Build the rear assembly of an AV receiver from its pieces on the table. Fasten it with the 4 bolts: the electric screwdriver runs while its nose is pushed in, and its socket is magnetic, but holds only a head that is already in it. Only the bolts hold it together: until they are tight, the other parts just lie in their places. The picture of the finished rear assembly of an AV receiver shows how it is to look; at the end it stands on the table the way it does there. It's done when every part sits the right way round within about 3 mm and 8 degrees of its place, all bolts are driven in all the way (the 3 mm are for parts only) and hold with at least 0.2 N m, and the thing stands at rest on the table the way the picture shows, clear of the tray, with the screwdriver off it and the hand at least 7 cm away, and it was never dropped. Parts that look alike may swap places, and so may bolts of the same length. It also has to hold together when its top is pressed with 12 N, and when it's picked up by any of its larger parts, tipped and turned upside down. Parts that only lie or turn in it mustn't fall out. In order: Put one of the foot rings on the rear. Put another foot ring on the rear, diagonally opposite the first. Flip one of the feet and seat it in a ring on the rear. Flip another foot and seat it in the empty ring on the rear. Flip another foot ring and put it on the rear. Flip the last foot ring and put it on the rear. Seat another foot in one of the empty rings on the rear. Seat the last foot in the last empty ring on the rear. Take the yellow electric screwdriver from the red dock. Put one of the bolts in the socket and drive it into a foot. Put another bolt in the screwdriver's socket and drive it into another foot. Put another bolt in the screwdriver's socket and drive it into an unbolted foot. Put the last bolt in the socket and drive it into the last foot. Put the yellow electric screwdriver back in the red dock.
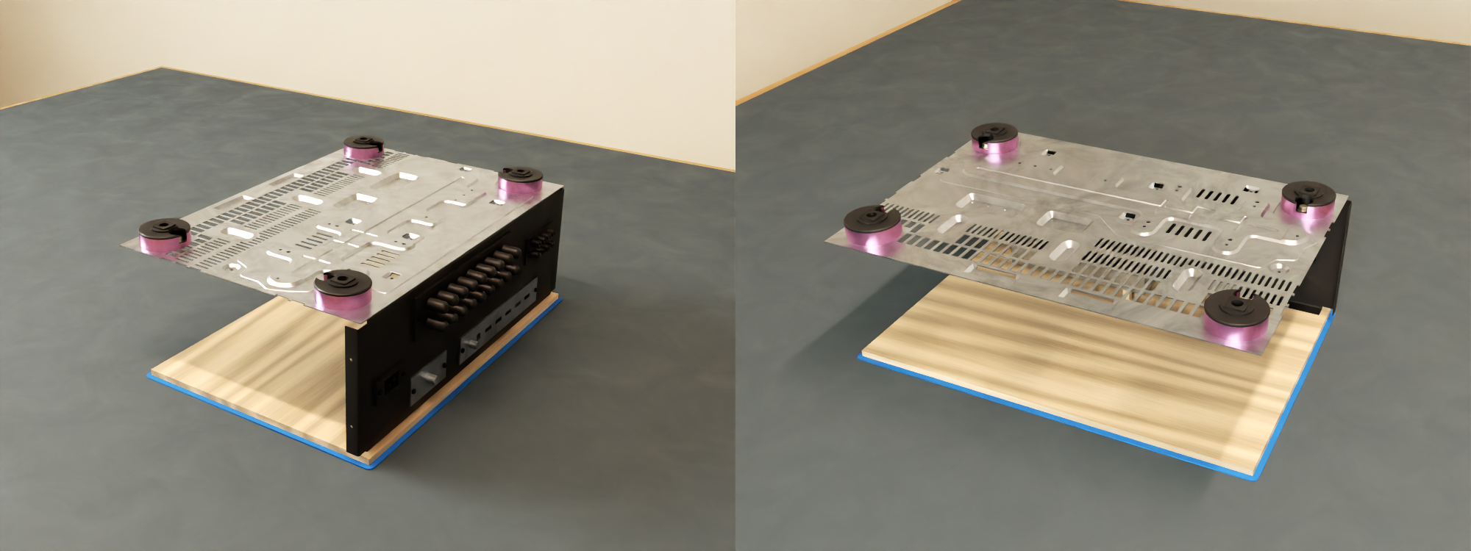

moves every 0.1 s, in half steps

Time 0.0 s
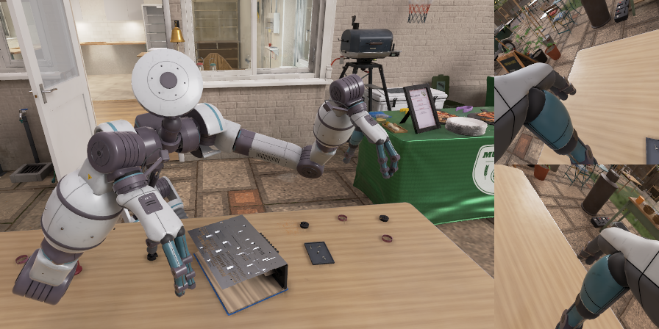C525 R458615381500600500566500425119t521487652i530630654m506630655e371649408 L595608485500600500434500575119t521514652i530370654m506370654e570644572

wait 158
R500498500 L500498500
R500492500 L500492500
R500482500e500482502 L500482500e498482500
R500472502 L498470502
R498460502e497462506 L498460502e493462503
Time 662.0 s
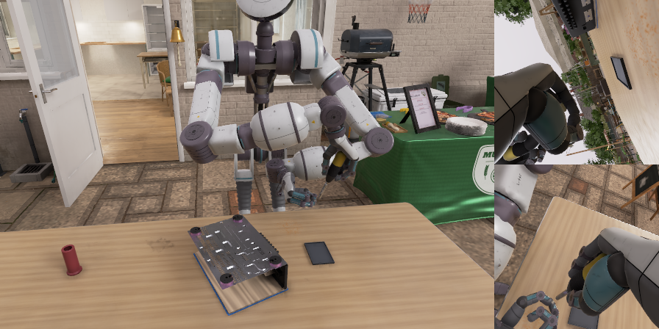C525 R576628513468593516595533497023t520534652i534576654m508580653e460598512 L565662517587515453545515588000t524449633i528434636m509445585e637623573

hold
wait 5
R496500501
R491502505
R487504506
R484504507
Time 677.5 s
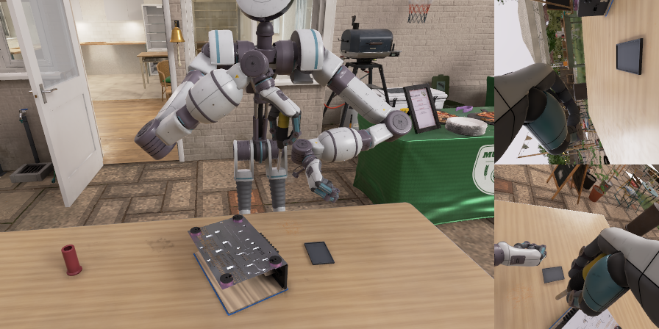C525 R526590504492599508583511445023t520534652i534576654m508580653e418599524 L586653510576551460539513591000t524449633i528435635m509446587e660611590

R396478457505506507500 L578462473518500538500
R394488457505506507500 L578464475518500538500e579396548
R394498457505506507500 L578464473518500538500
R396510457505506507500 L580462473518500538500
R399520462503506507500 L582464472520500538500
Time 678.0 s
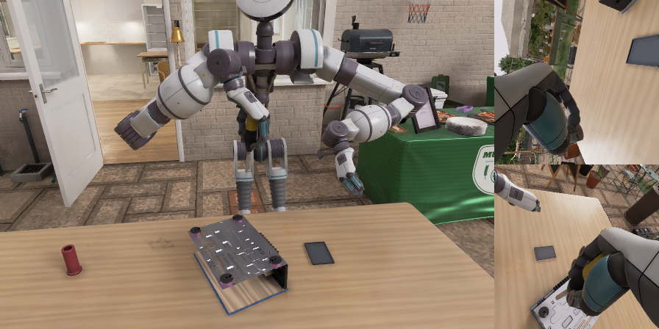C525 R500590493487598512579517441023t520534652i534576654m508580653e398593533 L605645504556578471535510593000t524449633i528435635m509446587e679586603

R401530462503506507500 L584464474520500538500
R403540461505506507500 L584466472520498538500
R409550462505506507500 L582466472518498538500
R415560465503506507500 L582470470518500538500
R422570468503506507500 L584470472518500538500
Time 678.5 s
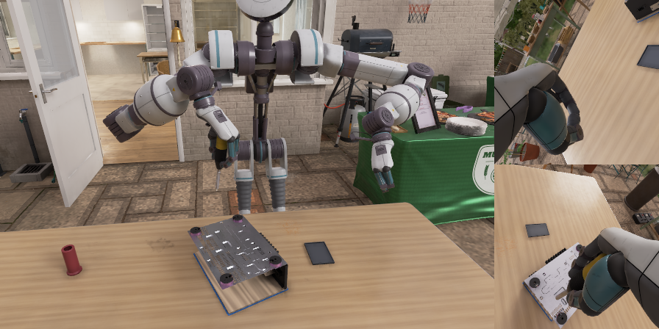C525 R479601485484597516575523438023t520534652i534576654m508580653e382591547 L622638498532594484532505595000t524449633i528435635m509446587e688564616

R426576471503508507500 L584468472520500538500
R435576476503506505500 L580470473518498536500
R449572481503506505500 L572474474514498533500
R462558485 L556482479512500524500
R475540492 L539486485507500517500
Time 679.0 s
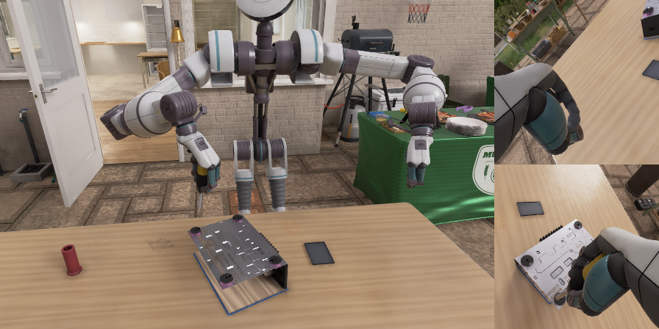C525 R463620480481596521571528435023t520534652i534576654m508580653e375592557 L639631492503600498530501595000t524449633i528435635m509446587e689556621

R489522496500502502500 L521494494505500509500
R496508499
hold
L500502500500500500500
hold
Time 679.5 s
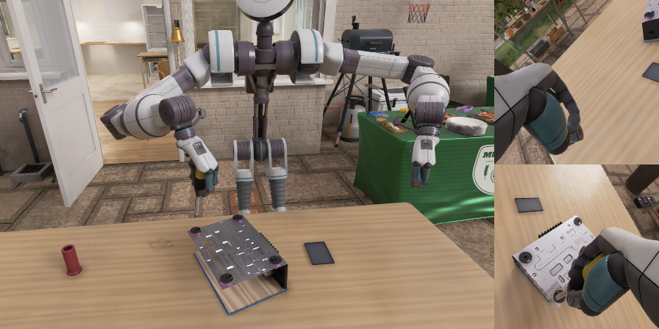C525 R462622479481596521570529435023t520534652i534576654m508580653e375593559 L641631492500600500530500595000t524449633i528435635m509446587e689555621

hold
hold
hold
hold
hold
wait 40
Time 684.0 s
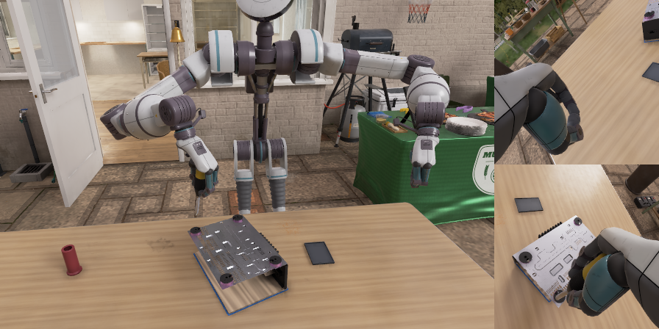C525 R462622479480596521570529435023t520534652i534576654m508580653e375593559 L641631492500600500530500595000t524449633i528435635m509446587e689556621

hold
R502500498
R505510493
R509522485
R514536480
R514540480
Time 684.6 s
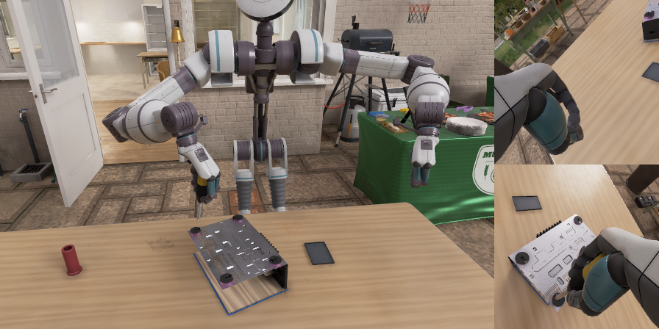C525 R464628476480596521570529435023t520534652i534576654m508580653e377595558 L641631492500600500530500595000t524449633i528435635m509446587e689556621

R508536487
R501526494
R498518502
R499512504
R499508504
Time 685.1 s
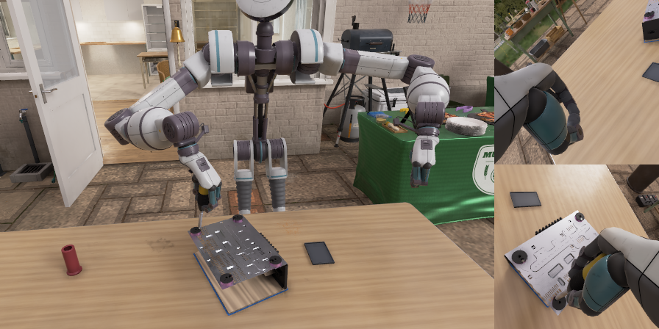C525 R464634475481596521570529435023t520534652i534576654m508580653e378598558 L641631492500600500530500595000t524449633i528435635m509446587e689556621

hold
R500502500
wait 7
R500498500
hold
R500500500
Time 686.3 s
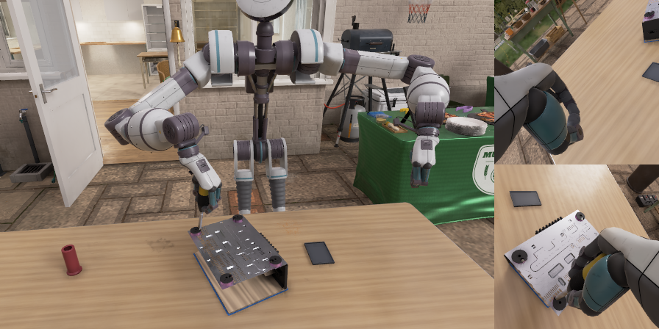C525 R464635475480596521570529435023t520534652i534576654m508580653e378598559 L641631492500600500530500595000t524449633i528435635m509446587e689556621

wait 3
R500498500
hold
hold
R500500500
hold
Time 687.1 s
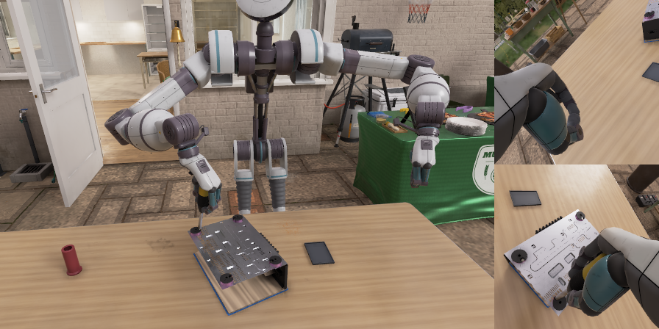C525 R464636475480596521570529435023t520534652i534576654m508580653e378598559 L641631492500600500530500595000t524449633i528435635m509446587e689556621

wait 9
R500500502
hold
hold
hold
hold
hold
Rt502532488
hold
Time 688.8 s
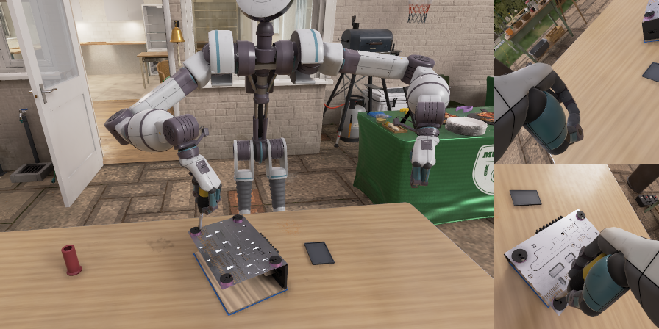C525 R464636476480596521570529435023t520534652i534576654m508580653e378598559 L641631492500600500530500595000t524449633i528435635m509446587e689556621

Re504508501
hold
R502498500
hold
R502498500
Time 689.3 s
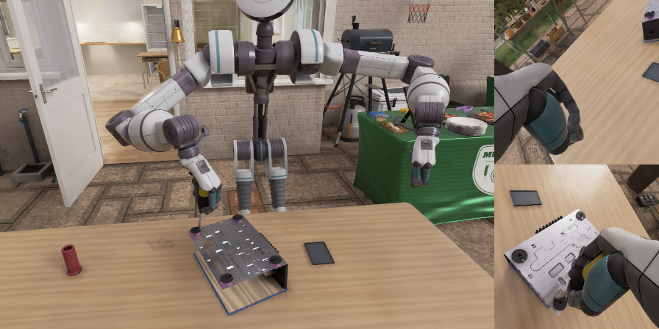C525 R464636475480596521570529435023t520534652i534576654m508580653e378599559 L641631492500600500530500595000t524449633i528435635m509446587e690556621

R500500500
R500500500
hold
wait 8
R500500500
hold
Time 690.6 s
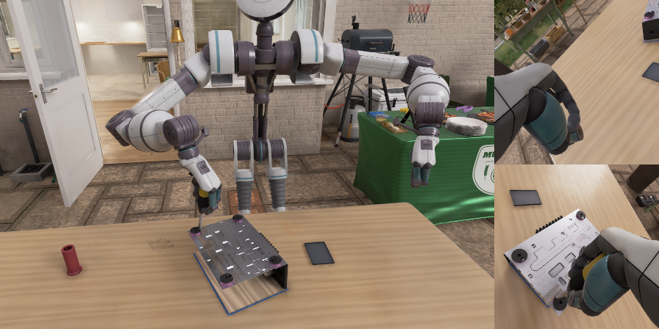C525 R464636475480596521570529435023t520534652i534576654m508580653e378600559 L641631492500600500530500595000t524449633i528435635m509446587e690556621

hold
hold
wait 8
R500498500
hold
R502498498
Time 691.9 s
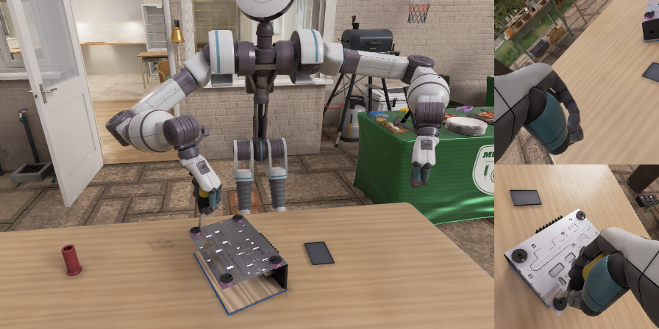C525 R464636475480596521570529435023t520534652i534576654m508580653e378600559 L641631492500600500530500595000t524449633i528435635m509446587e690556621

hold
R502500498
R502498498
R502498498
R502500498
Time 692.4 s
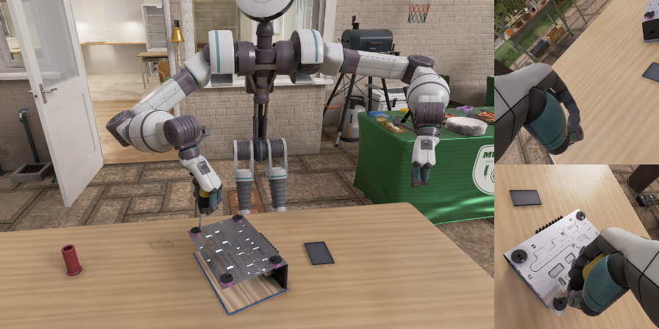C525 R464636475480596521570529435023t520534652i534576654m508580653e379600559 L641631492500600500530500595000t524449633i528435635m509446587e690556621

R498498502497500495500
R490496508492500490500i498489496
R480496519484500485500
R476496522483500483500
R475498524483500483500
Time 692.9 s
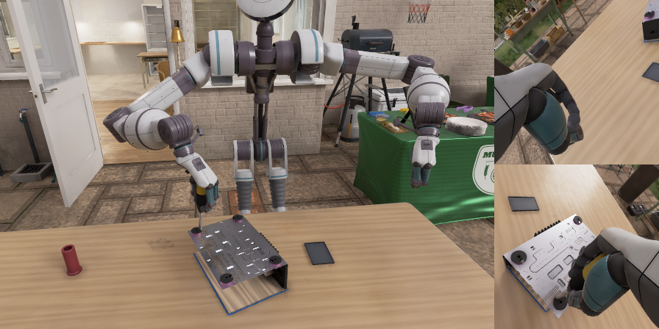C525 R462636477488598513572517433023t520534652i534576654m508580653e372598567 L641631492500600500530500595000t524449633i528435635m509446587e690556621

R478500522483500483500
R480500519486500485500
hold
hold
R502500500
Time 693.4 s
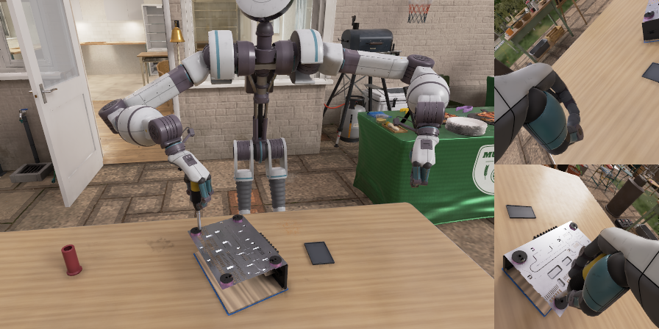C525 R459636481498600504573504432023t520534652i534576654m508580653e365593578 L641631492500600499530500595000t524449633i528435635m509446587e690556621

hold
R500500502
hold
hold
hold
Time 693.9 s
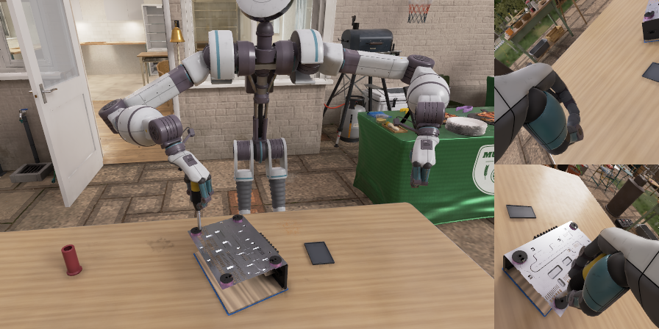C525 R459636481498600504573505432023t520534652i534576654m508580653e365593578 L641631492500600500530500595000t524449633i528435635m509446587e690556621

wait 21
Rt503532488
hold
hold
hold
hold
hold
hold
hold
hold
hold
hold
hold
R500498502
R498498502
R498498502
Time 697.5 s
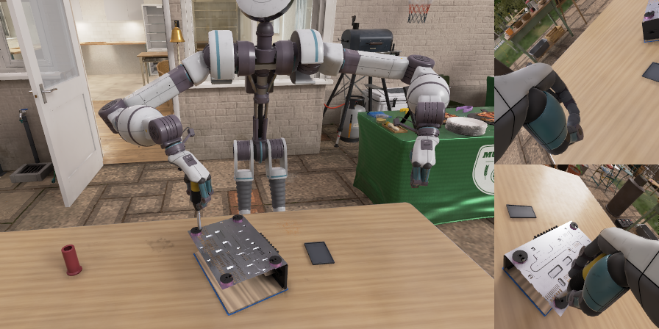C525 R459636481498600504573505432023t520534652i534576654m508580653e364593579 L641631492500600500530500595000t524449633i528435635m509446587e690556621

R500498502
R499498504
R499498506
R497500504500500500500
hold
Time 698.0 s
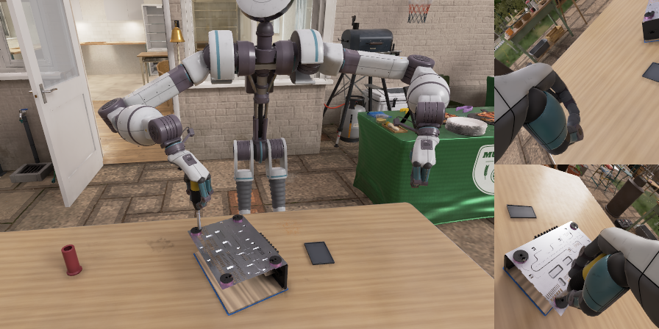C525 R458636481498600504573504432023t520534652i534576654m508580653e364592579 L641631492500600500530500595000t524449633i528435635m509446587e690556621

R496500497
hold
R500500498
hold
R504498501
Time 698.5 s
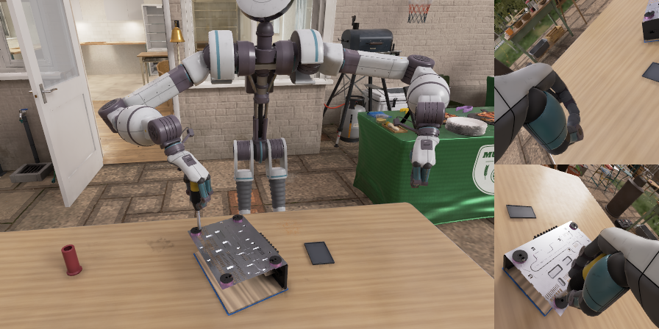C525 R458636481498600504573504432023t520534652i534577654m508580653e364593579 L641631492500600500530500595000t524449633i528435635m509446587e690556621

R506498501
R504500501
R500498498
R498500498
R496498497
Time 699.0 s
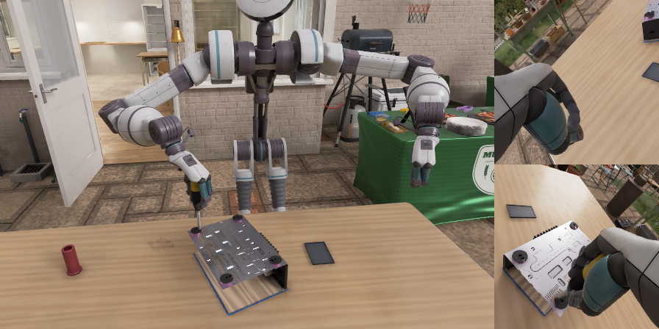C525 R459636481498600504573505432023t520534652i534576654m508580653e365593579 L641631492500600500530500595000t524449633i528435635m509446587e690556621

R498498502
hold
R499500504
R500500502
hold
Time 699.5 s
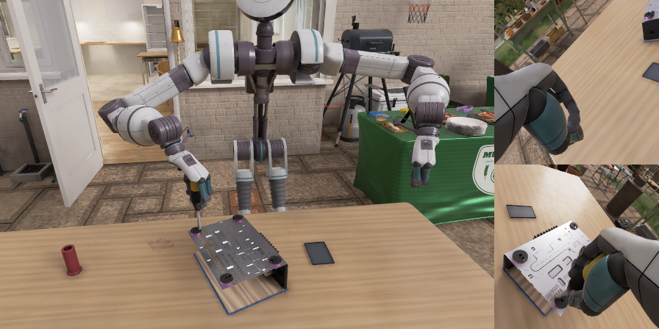C525 R458636481498600504573504432023t520534652i534576654m508580653e364593579 L641631492500600500530500595000t524449633i528435635m509446587e690556621

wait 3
Re496490497
hold
Rm500483493
hold
hold
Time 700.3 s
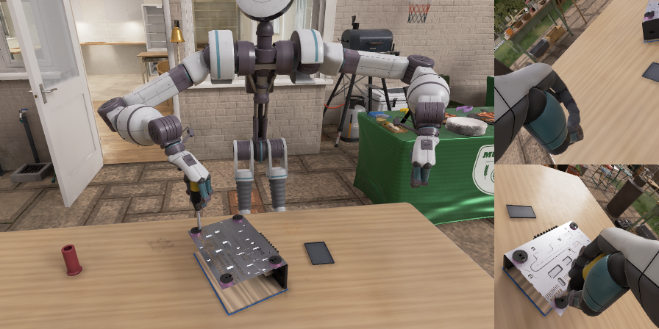C525 R458636481498600504573504432023t520534652i534576654m508580653e364591579 L641631492500600500530500595000t524449633i528435635m509446587e689556621

Rt503532489
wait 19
R500498500
R500496500
R500490500
R500484502
R502476500502500502500
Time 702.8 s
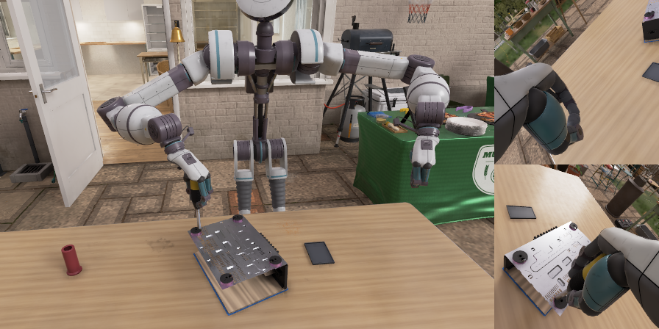C525 R458635481498600504573504432023t520534652i534576654m508580653e363591579 L641631492500600500530500595000t524449633i528435635m509446587e690556621

R504472499505500505500
R509466494510500510500
R512462490514500515500
R515460486517500517500
R516462491517500517500
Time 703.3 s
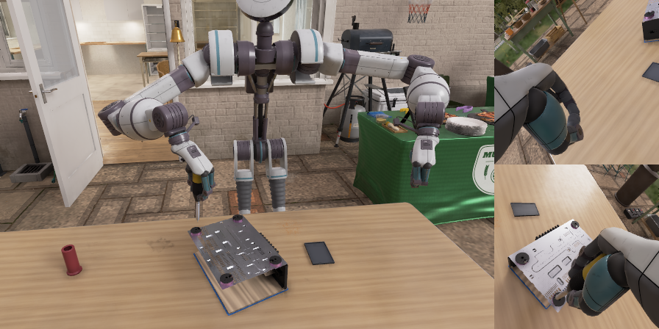C525 R460626480488598514572519433023t520534652i534576654m508580653e369592568 L641631492500600500530500595000t524449633i528435635m509446587e689556621

R514468492516500515500
R511476496510500512500t504532489
R507486497507500507500
R502492498
hold
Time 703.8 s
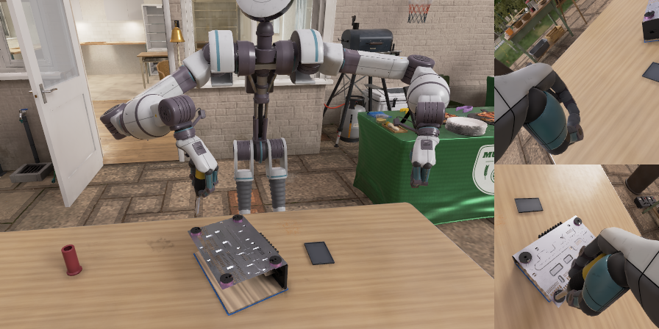C525 R462622479481596521570529435023t521534652i534577654m508580653e374593559 L641631492500600500530500595000t524449633i528435635m509446587e689556621

hold
hold
hold
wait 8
R502498498
R505500497
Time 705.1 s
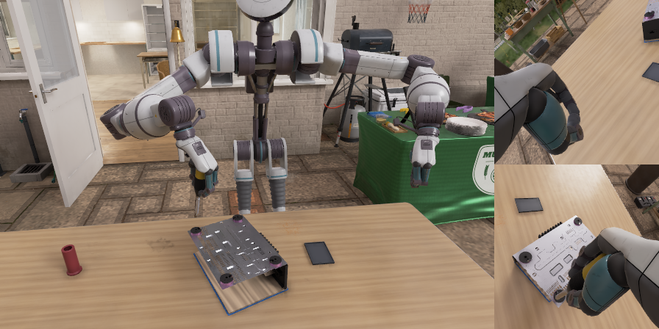C525 R462622479481596521570529435023t521534652i534577654m508580653e375593559 L641631492500600500530500595000t524449633i528435635m509446587e689556621

R509504494
R516506489t503532489
R519508485
R521508483
R517506485
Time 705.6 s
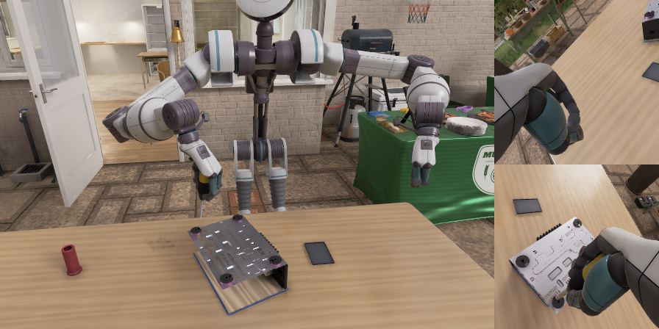C525 R465625476481596521570529435023t521534653i534577654m508580653e378595556 L641631492500600500530500595000t524449633i528435635m509446587e689556621

R512502490
R505500495
hold
hold
Ri498489497
hold
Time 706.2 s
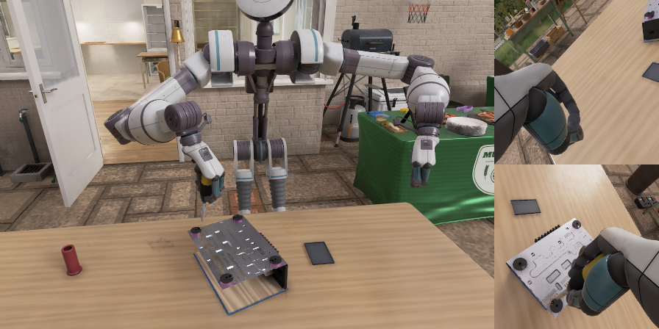C525 R467625475481596521570529435024t521534653i534577654m508580653e380596554 L641631492500600500530500595000t524449633i528435635m509446587e689556621

hold
Rt502532488
hold
hold
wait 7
R499496504
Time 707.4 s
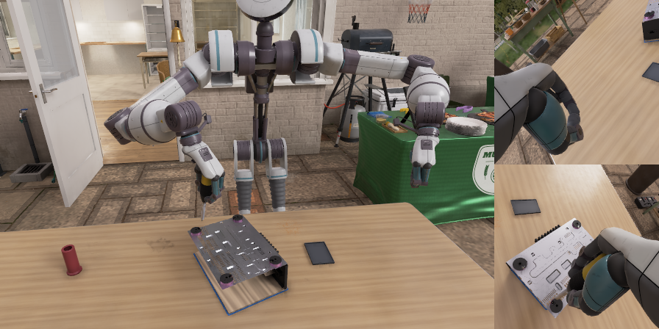C525 R467625475481596521570529435024t521534652i534577654m508580653e380596554 L641631492500600500530500595000t524449633i528435635m509446587e689556621

R495494505
R490490510
R485488514
R483488517
R481488515
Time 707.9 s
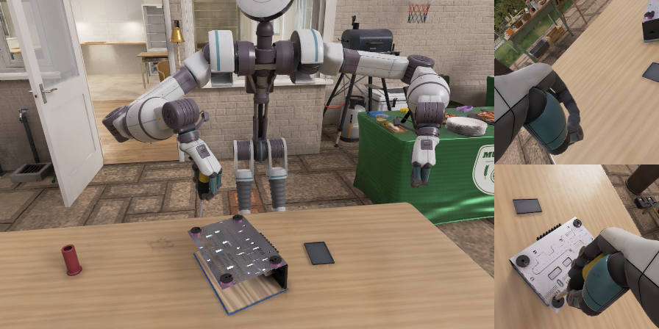C525 R464624477481596521570529435024t521534652i534577654m508580654e377594557 L641631492500600500530500595000t524449633i528435635m509446587e690556621

R486488512
R490492508
R495496505
hold
hold
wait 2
